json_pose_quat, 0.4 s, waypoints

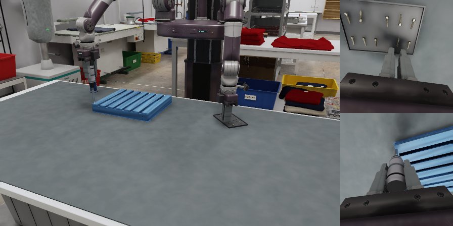R 568 -340 187, -1 -1 -100, -100 9 1, 33. L 469 289 31, 0 -1 -100, 80 60 0, 12. Base. Camera 1628 515 532, -85 -36 -38, -39 92 0
{"right": {"position": [0.568, -0.340, 0.187], "rotation": [0.005, 0.675, -0.737, -0.001], "gripper": 0.033}, "left": {"position": [0.469, 0.289, 0.031], "rotation": [0.001, 0.446, 0.895, -0.003], "gripper": 0.012}, "base": [0.000, 0.000, 0.000]}

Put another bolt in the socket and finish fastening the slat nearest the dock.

{"right": {"position": [0.568, -0.336, 0.188], "rotation": [0.005, 0.675, -0.737, 0.000], "gripper": 0.000}}
